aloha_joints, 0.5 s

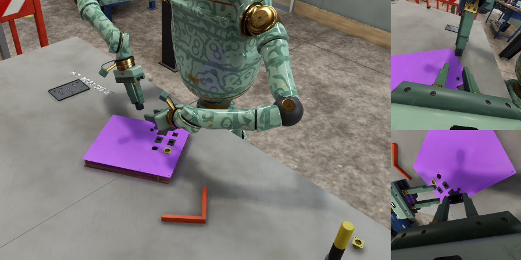R joints 96 30 -101 111 -111 64 60, 424 -10 153, 0 41 -91, 7 -91 -41, 32. L joints 53 52 -69 108 131 -47 -58, 425 72 134, 0 -91 -42, -100 0 0, 32. Torso joints 301. Base. Camera 1137 946 972, -57 -53 -63, -71 71 4
[0.922, 0.904, -1.196, 1.876, 2.280, -0.814, -1.010, 0.29, 1.681, 0.516, -1.771, 1.944, -1.930, 1.125, 1.051, 0.29, 0.301, 0.000, 0.000, 0.000]

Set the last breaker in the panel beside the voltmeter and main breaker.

[0.858, 1.119, -1.086, 1.823, 2.611, -1.039, -1.215, 0.30, 1.783, 0.293, -1.887, 1.894, -1.929, 1.153, 0.578, 0.00, 0.301, 0.000, 0.000, 0.000]
